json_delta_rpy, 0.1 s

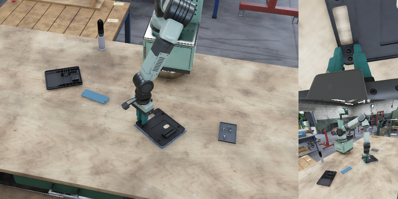R 435 -53 28, 0 0 -100, 58 81 0, 21. Camera 1547 169 1249, -71 -12 -69, -20 98 3

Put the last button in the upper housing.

{"arm": {"grip": 0.32}}
